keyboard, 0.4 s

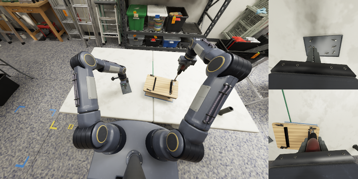R 389 546 528, -1 100 0, 99 1 -10, 35. L -89 749 486, 9 99 -13, -11 14 98, 2. Base. Camera 798, 0 85 52, 100 0 0

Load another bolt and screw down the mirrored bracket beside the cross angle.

R> x34 L> d12 r13 s9 k13 q28 l4 x1
